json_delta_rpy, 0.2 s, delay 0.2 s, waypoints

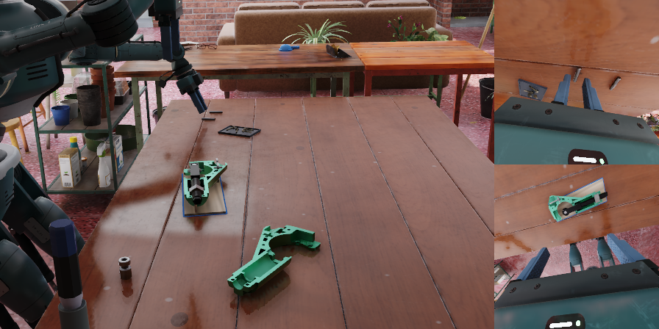R 415 31 347, 0 0 -100, 0 -100 0, 110. L 403 661 42, 42 -7 -91, 16 99 0, 24. Base. Camera 654 -1425 591, -5 94 -34, 100 4 -2

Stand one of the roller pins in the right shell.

{"left": {"position": {"x": 1.3, "y": -0.3, "z": -27.3}, "rotation": {"roll": 0.0, "pitch": 0.0, "yaw": 1.5}}, "base": {"forward": 0.4, "left": 0.8, "turn_left": 0.0}}
